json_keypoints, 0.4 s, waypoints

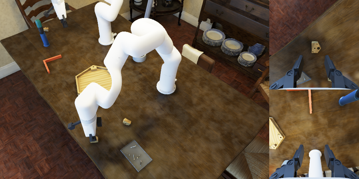R 340 -390 259, 1 0 -100, -24 -97 0, 54. L 632 343 91, 0 0 -100, -58 -81 0, 56. Camera 828 887 1084, -42 -48 -77, -75 66 0
{"right": {"points": [339.1, -390.2, 379.5, 348.9, -353.8, 259.6, 330.8, -425.9, 259.3]}, "left": {"points": [631.7, 342.6, 210.5, 610.0, 312.2, 90.4, 654.0, 373.8, 90.7]}}

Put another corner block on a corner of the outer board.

{"right": {"points": [339.0, -390.1, 379.5, 348.8, -353.8, 259.6, 330.7, -425.9, 259.4]}, "left": {"points": [631.9, 333.0, 147.8, 610.4, 303.5, 27.7, 653.9, 363.3, 28.0]}}
